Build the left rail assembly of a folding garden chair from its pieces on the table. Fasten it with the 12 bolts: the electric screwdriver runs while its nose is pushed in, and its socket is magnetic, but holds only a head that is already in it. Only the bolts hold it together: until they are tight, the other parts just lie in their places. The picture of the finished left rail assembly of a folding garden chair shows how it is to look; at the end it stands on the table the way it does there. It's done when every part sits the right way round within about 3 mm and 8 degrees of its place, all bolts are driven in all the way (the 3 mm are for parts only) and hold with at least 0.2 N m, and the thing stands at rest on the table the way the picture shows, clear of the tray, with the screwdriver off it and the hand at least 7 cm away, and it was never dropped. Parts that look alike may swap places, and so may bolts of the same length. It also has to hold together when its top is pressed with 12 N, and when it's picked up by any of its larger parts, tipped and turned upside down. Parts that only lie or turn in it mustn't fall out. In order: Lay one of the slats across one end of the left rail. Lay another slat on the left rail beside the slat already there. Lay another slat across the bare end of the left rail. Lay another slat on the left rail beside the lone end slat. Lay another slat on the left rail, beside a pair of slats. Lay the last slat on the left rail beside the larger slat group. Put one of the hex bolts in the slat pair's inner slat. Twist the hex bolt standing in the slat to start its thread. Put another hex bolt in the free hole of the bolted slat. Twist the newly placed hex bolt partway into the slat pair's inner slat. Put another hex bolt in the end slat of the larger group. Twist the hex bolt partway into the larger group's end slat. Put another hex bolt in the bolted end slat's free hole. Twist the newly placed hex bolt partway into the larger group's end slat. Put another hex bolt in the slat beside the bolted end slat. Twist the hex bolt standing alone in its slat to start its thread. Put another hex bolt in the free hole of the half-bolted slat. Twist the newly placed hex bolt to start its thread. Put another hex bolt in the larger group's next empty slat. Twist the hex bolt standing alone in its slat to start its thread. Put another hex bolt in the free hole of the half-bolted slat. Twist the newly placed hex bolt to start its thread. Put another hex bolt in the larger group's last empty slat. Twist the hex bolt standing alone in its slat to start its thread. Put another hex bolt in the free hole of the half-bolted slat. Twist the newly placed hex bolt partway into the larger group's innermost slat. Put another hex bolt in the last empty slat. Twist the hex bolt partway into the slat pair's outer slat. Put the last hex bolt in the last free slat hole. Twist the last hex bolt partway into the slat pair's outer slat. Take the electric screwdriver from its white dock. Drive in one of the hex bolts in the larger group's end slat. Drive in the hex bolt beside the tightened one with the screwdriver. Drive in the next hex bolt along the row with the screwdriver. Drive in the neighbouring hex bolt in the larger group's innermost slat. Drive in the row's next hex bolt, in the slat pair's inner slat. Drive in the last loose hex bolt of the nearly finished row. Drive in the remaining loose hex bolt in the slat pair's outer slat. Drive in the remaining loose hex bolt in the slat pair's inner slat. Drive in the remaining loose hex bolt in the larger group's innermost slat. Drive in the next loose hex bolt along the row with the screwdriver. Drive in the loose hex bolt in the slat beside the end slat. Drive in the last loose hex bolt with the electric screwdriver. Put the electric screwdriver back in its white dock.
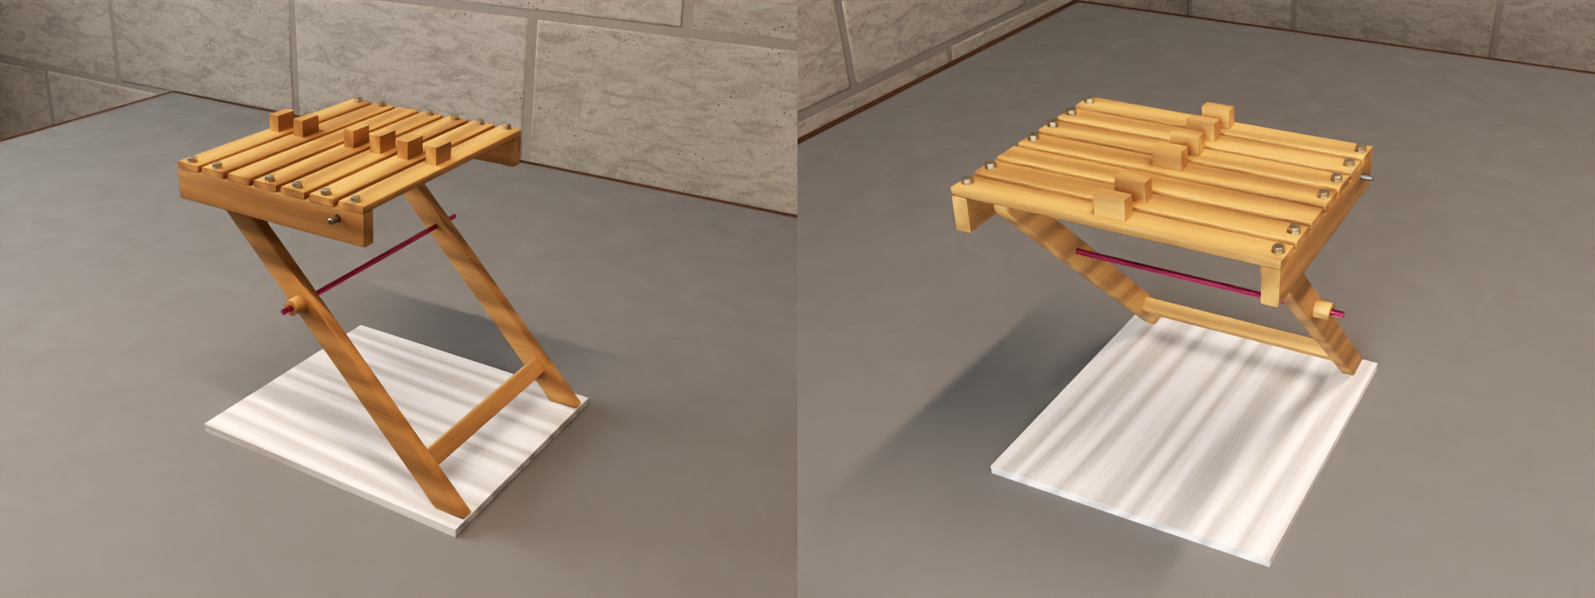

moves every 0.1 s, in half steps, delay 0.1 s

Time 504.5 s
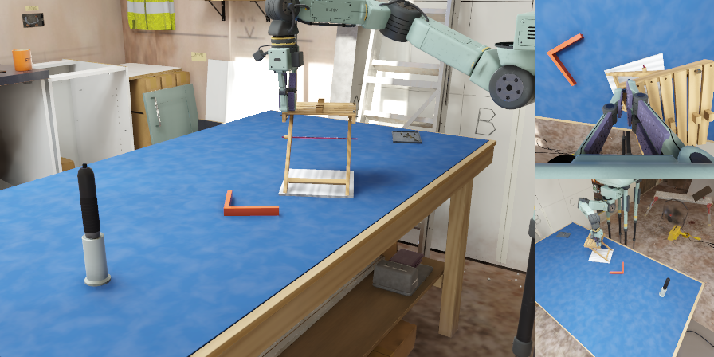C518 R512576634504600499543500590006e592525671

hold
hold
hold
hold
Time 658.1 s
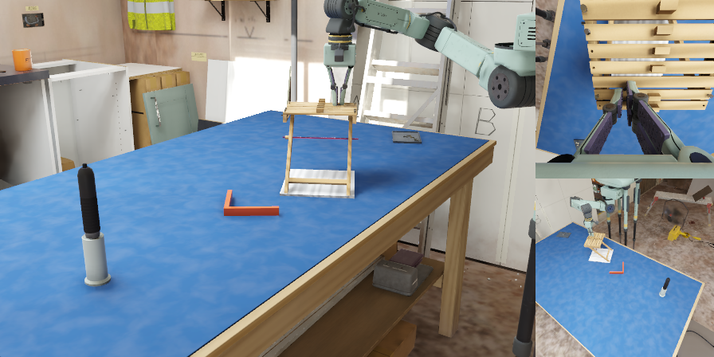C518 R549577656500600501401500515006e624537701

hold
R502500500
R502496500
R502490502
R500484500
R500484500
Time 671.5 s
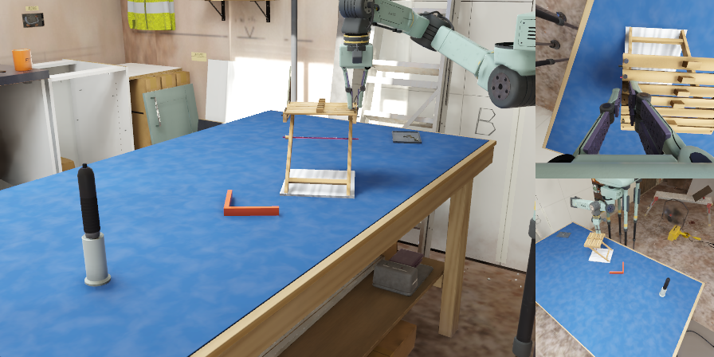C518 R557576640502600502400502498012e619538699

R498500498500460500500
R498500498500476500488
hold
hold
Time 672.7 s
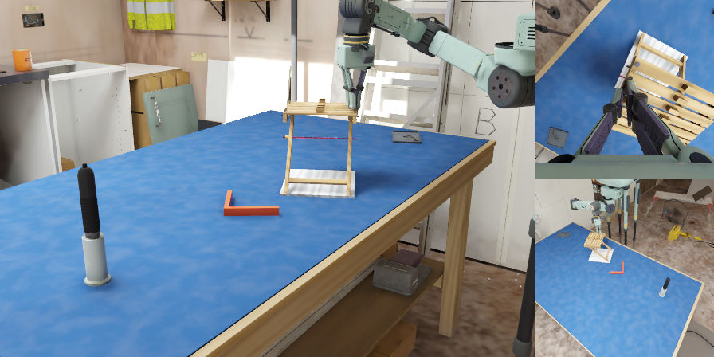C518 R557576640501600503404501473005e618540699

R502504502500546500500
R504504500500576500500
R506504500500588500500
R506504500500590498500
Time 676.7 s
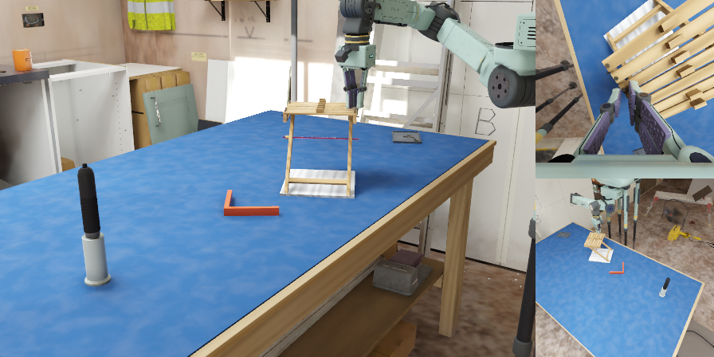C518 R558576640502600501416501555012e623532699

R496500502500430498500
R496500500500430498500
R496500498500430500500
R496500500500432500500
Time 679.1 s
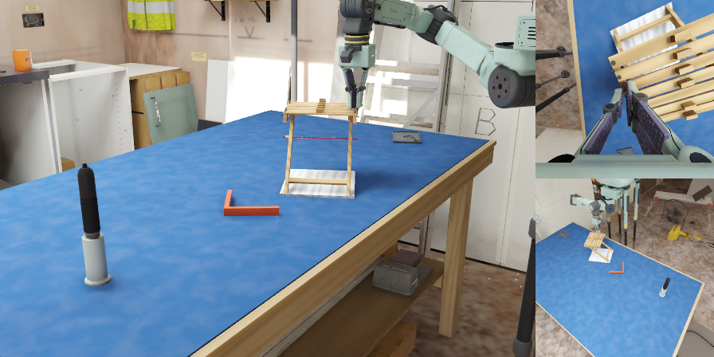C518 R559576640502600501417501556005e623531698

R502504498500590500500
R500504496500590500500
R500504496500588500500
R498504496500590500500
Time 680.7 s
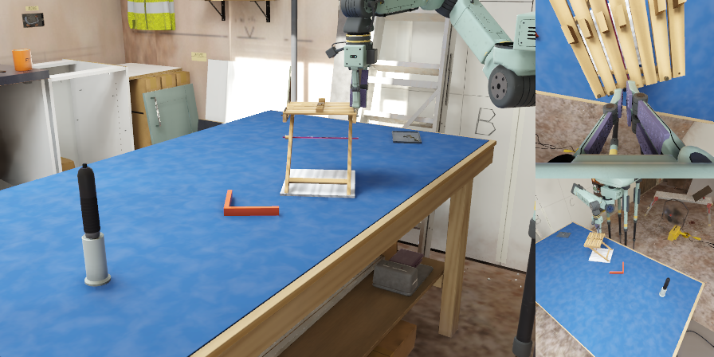C518 R559575638502600499541501591005e632512691

R500500500e498508504
R500502500e496516510
Re492522512
R498504502500502500514
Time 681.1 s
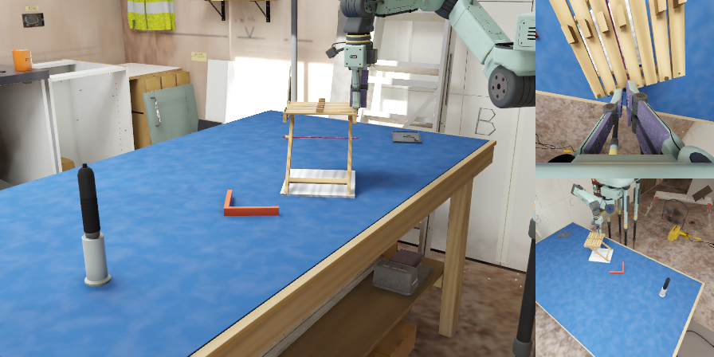C518 R559576638502600498541501591005e631513692

R498502502500500500506e496514508
R498502502
hold
hold
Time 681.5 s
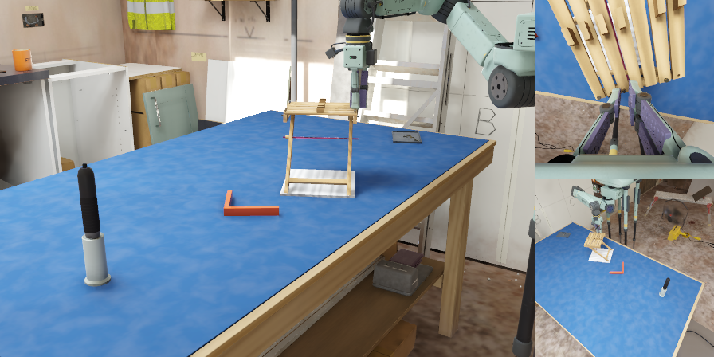C518 R559576638502600498541501591012e630516693

hold
hold
hold
hold
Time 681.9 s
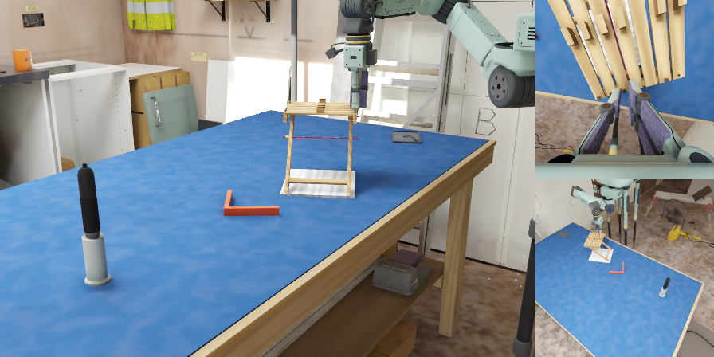C518 R559576638502600498541501591012e630516693

hold
hold
hold
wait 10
R500496498
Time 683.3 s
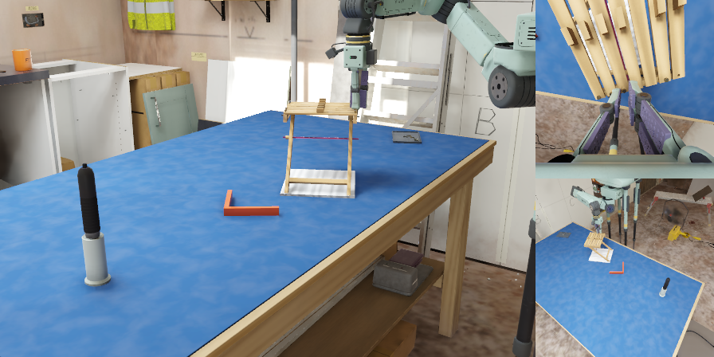C518 R559576638502600498541501591012e630516693

R500492498e496510506
R502486502500502500500e496516510
R502482508500506500503e500516510
R510480522500516500500e512518514
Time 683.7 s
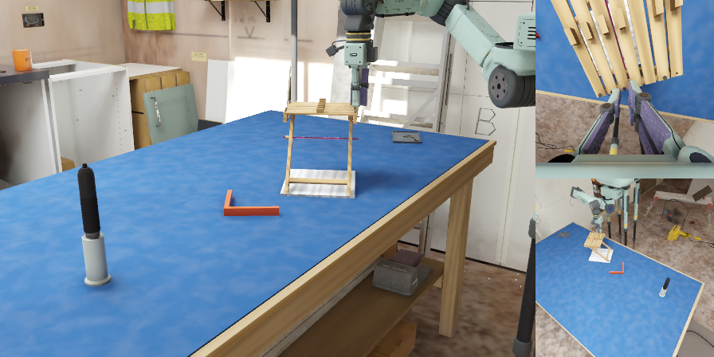C518 R559574638502600498542501591012e630518694

R518480538500526500500e526526522
R530486560500540500496e538542534
R538494580502552500500e558538536
R542500592502560500500
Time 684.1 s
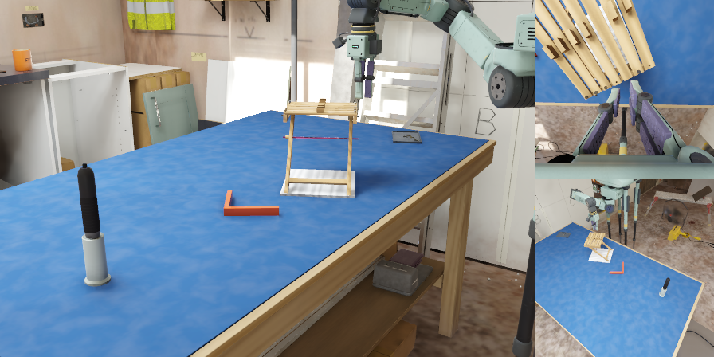C518 R564570648501600498562501579013e635524699

R542502590500562498500
R542508590500564498500
R544516590500564500500
R544526586502560500500
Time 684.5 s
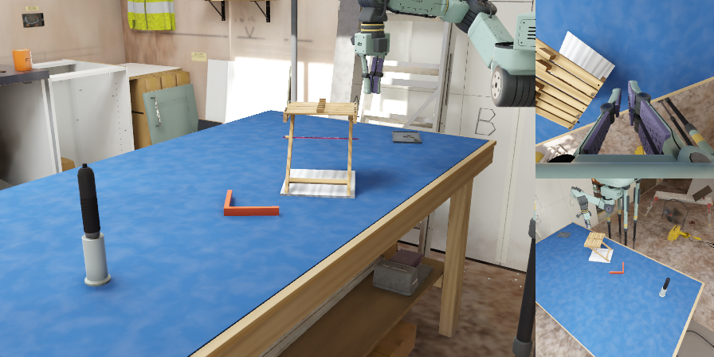C518 R574572670500600498593501538011e657526703

R544534584502558500500e574510500
R540538580502556498500
R540542582500558498500
R538544580500556500500
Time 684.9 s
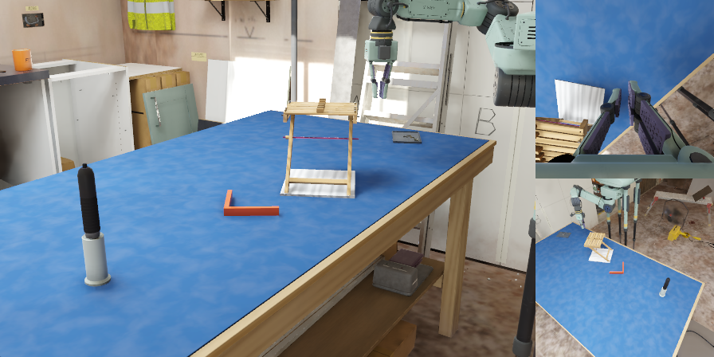C518 R583580687500600498600500496011e672528702

R540546580502556500500
R542548582502558500500
R540550580502558500500
R538550582502556500500e536520496
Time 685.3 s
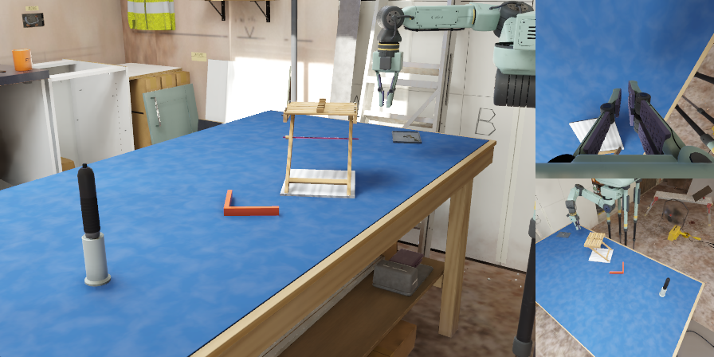C518 R592590704499600499590500455011e683530701

R538548586502556500500
R538548586500558500500
R536546584502556500500
R536548582502556498500
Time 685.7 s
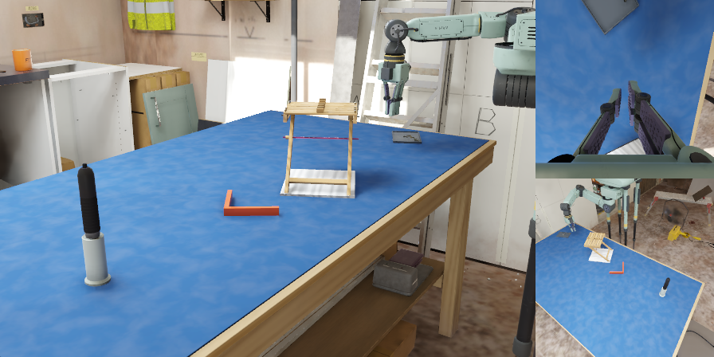C518 R600600722499600499564500423011e688534700

R540548582502558500500
R540550584502558500500
R538550584502556500500
R536548582500556500500
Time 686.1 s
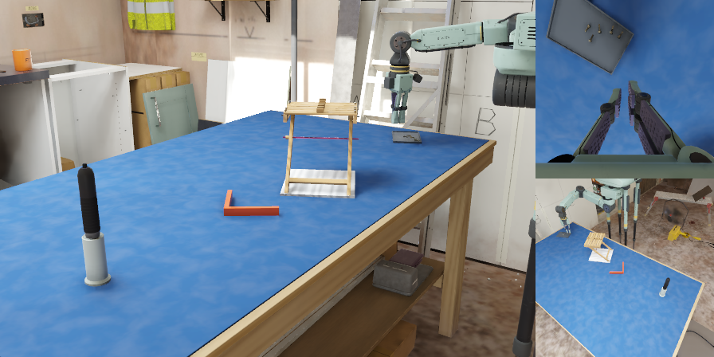C518 R607610737500600500531500405011e690537701

R538546580500556500500
R538540574502552498500
R532534562502544498500
R524526546502532500500
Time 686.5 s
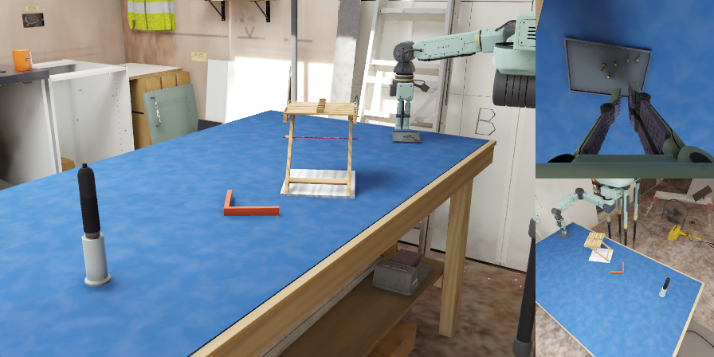C518 R615619753500600499493499400011e689542702

R516518532502522500500
R508506516502512500500
hold
hold
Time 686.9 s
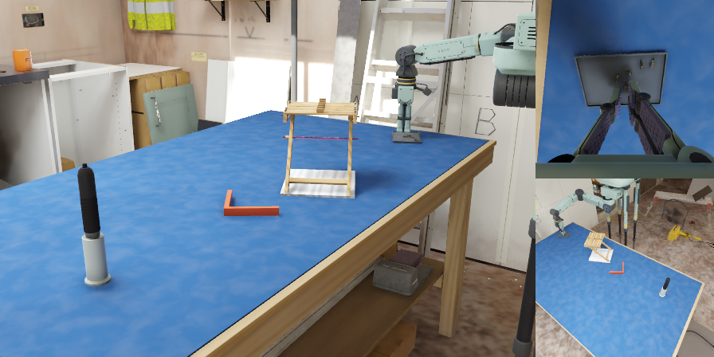C518 R619622759500600500478500402011e688545703

hold
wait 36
R500502502500498500500
R498506500500496500500
R496510500500492500500
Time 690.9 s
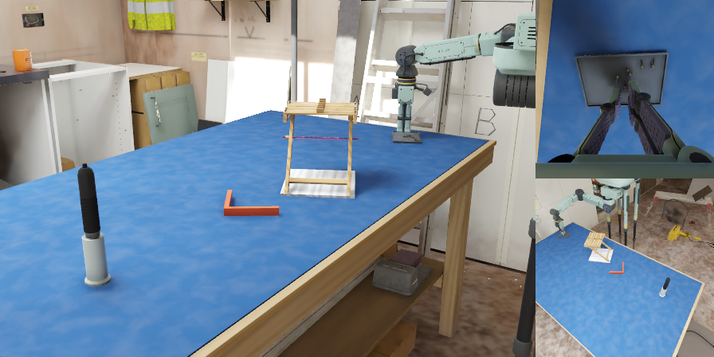C518 R618623759500600500480500402011e688545703

R496514500500490500500
R496516500500490500500
R498516500
R498514500500498500500
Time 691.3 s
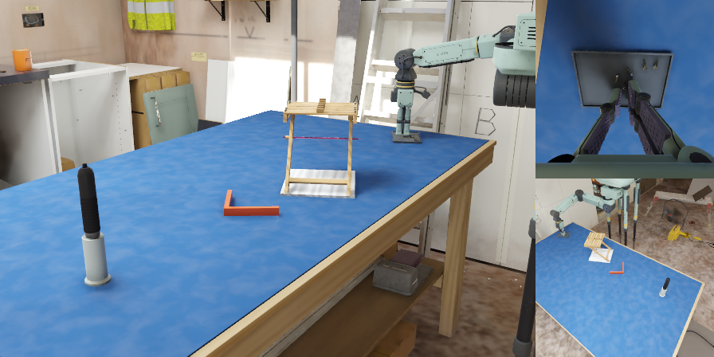C518 R618625759500600500486500401011e687546704

R500510500
R500508500
hold
R500504500
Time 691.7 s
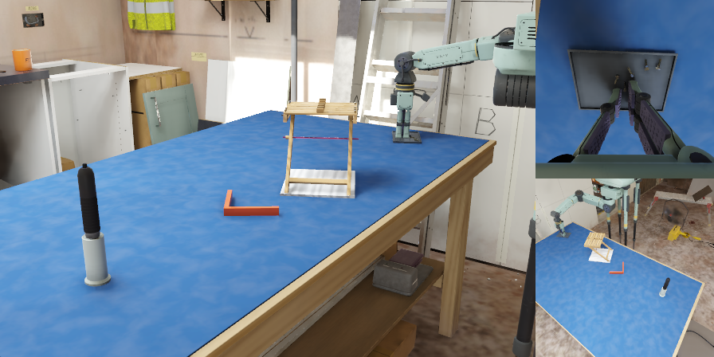C518 R618627759500600500486500401011e687548704

hold
R500504500500500500495
R500502500500500500495
R500504500500500500495
R500498500
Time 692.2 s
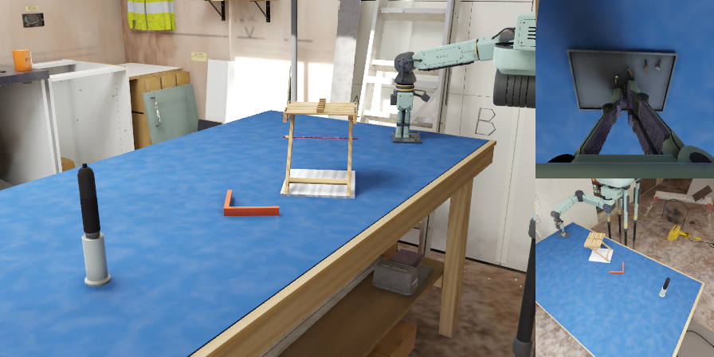C518 R617628759500600500486500401007e687548704

hold
R500506500
hold
R500506500
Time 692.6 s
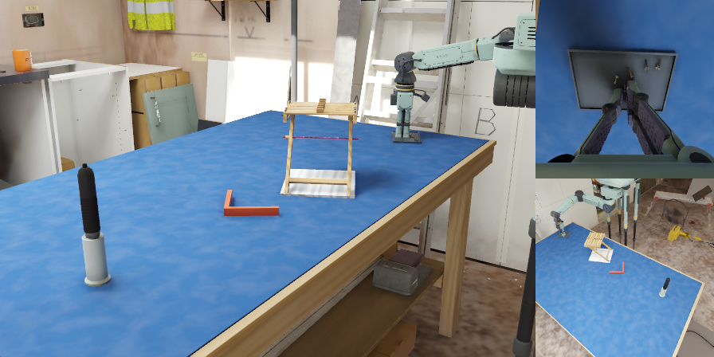C518 R617628759500600500486500401007e687548704

hold
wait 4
Re484458496
hold
hold
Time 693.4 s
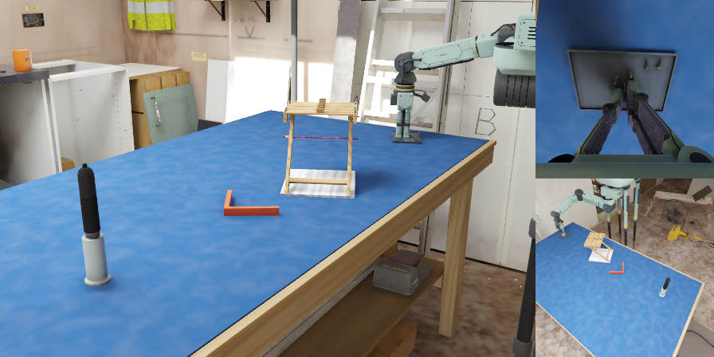C518 R618628759500600500486500401007e685542704

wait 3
R500504500
R500502500
R500494498
R498486496500498500500
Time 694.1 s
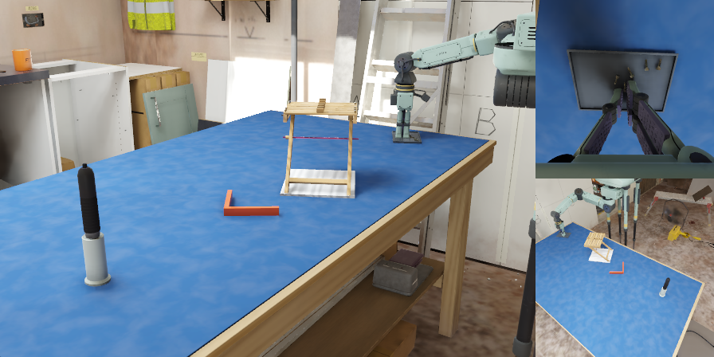C518 R618628759500600500486500401007e685542704

R490474488500490500500
R480468476498480500500
R468462462498468500500
R454456450500454500500
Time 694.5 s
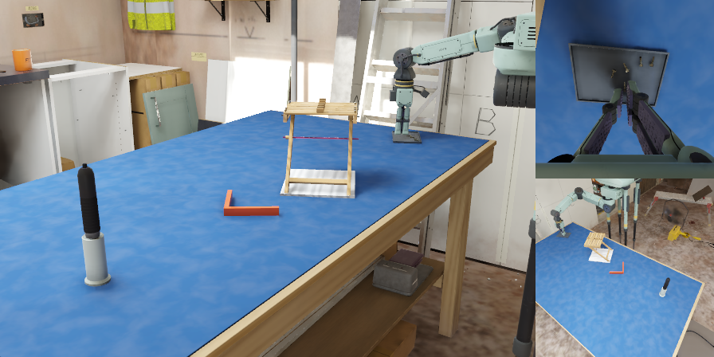C518 R615622755500600499496499400007e685538703

R446454438500444500500
R442452430498440500500
R440454428498440500500e484486500
R438454426498438500500e484510508
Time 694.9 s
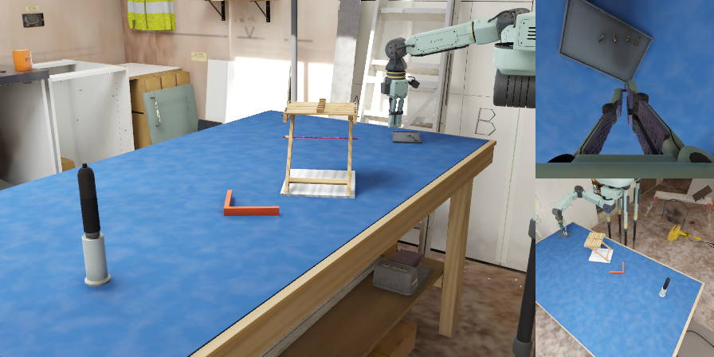C518 R603612742500600499536499407007e682533702

R436454426498438500500
R436456428500438500500e468500510
R434456426500438500500
R438456426498440500500
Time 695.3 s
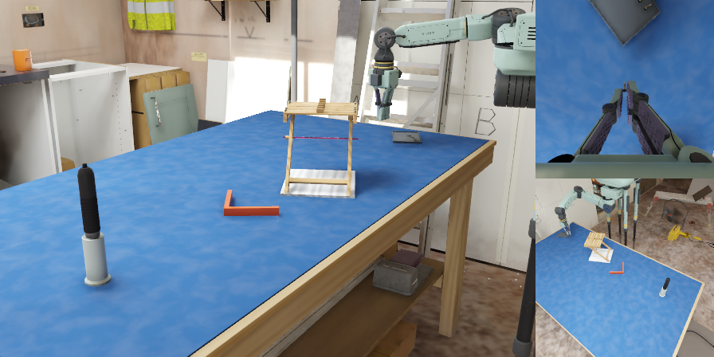C518 R591603729501600500570499428007e677534703

R436454426498438500500
R436454430500438500500
R436456428500438500500
R438454426498436500500
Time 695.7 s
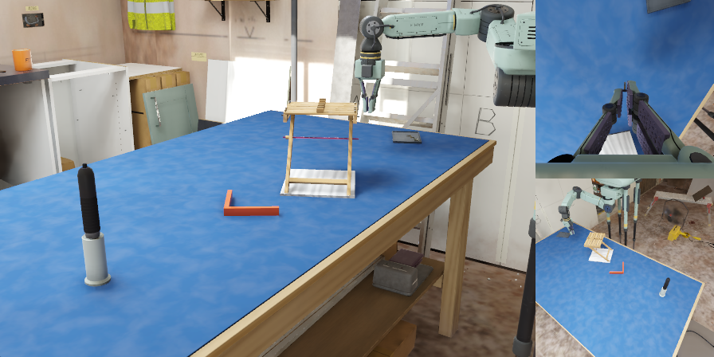C518 R576593712501600500596499471007e664530705

R440452428498438500500
R440450428500438502500
R440452428500438502500
R438456426500440500500
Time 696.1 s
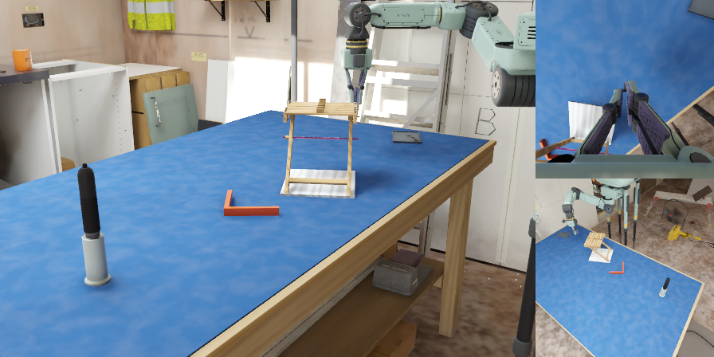C518 R563582696501600500598499517007e651528704

R436456426498438500500
R436456428500438500500
R436462428500436500500
R436474426500436500500
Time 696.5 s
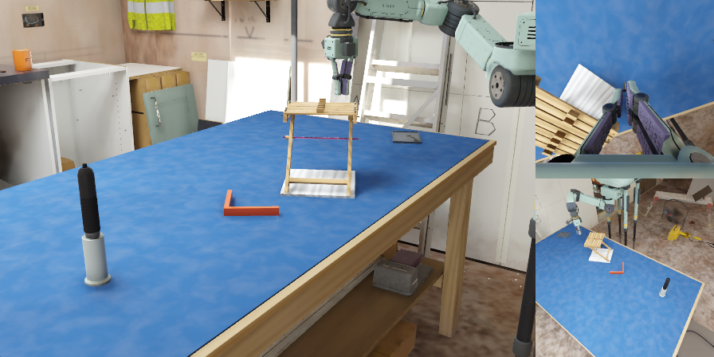C518 R550573681501600500580499560007e634526700

R436488424500434502500
R434498422500434502500e416520472
R432504424500436502500
R440504434500442500500
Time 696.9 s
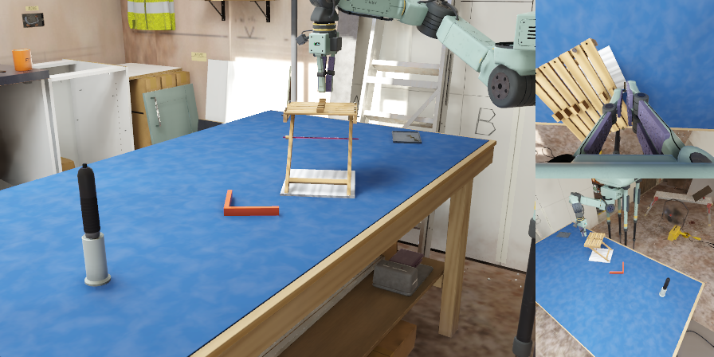C518 R536570665501600500544500590007e616529694

R456500450500454500500
R474498468500470502500
R488498482500484502500
R496500492
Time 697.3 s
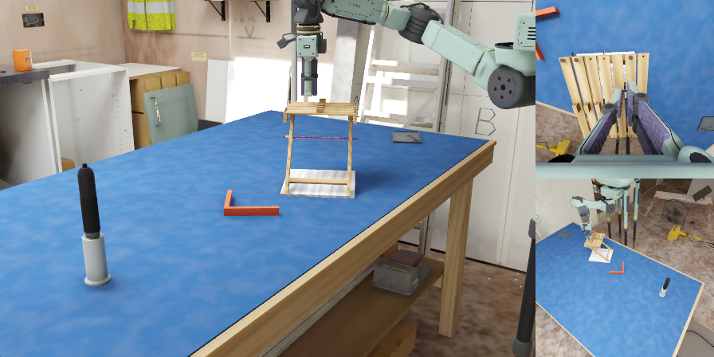C518 R528571656501600500517499599007e608530690

hold
R500500500
hold
hold
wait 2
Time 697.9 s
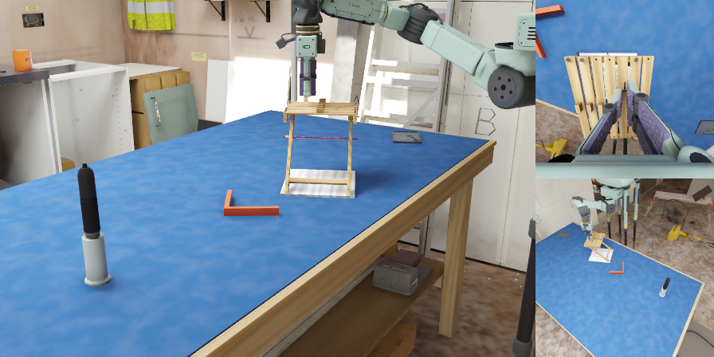C518 R527571655500600500514500599007e608530689

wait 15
R500502500500498500500
R500506502
R502512504500496500500
R502518508498494500500
R500520508498494500500
